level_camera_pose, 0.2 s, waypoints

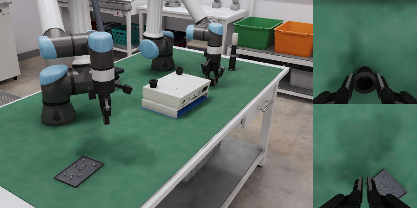R -173 556 1068, 1 100 1, 28 1 -96, 8. L 307 665 1736, 0 100 0, -80 0 60, 40. Camera 704, 0 43 90, 100 -1 0
R457639517501600501528501404008 L577666684500600500420500560040

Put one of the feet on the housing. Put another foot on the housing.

R452640505500600500521500402009 L577666684500600500420500560030
